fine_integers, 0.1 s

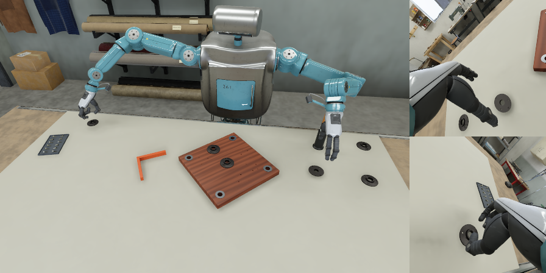R 369 -744 807, -1 1 -100, 88 -47 -2, 21, tips 17 22 106, 17 72 108, 6 43 75. L 565 375 902, 0 -1 -100, -100 -8 0, 96, tips 15 12 123, 21 -106 124, 4 -106 125. Base. Camera 1351 72 1550, -76 -16 -63, -18 98 -3
36894,-74366,80672,-26767,-16099,95,2056,1661,2203,10610,1663,7204,10756,622,4314,7456,56492,37454,90203,23105,-21230,52,9600,1519,1200,12309,2119,-10566,12424,411,-10619,12530,0,0,0

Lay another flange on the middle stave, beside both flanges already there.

36730,-75373,79072,-27114,-15668,234,2053,1660,2186,10617,1678,7229,10727,624,4315,7467,56486,37455,90222,23114,-21210,74,9600,1518,1197,12310,2120,-10565,12425,411,-10618,12530,2,14,0
